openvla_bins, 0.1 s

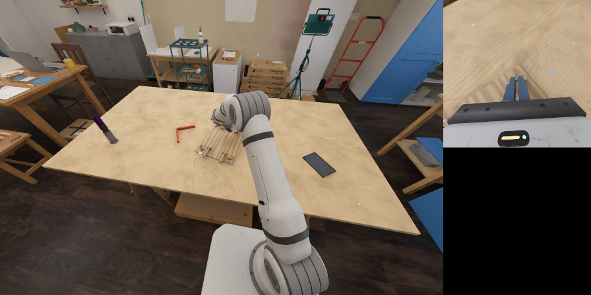R 118 -115 935, 59 20 78, 56 60 -57, 6. Base. Head 10 48. Camera 675, 0 -67 -74

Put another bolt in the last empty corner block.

130 127 129 127 130 128 0 128 128 128 128 128
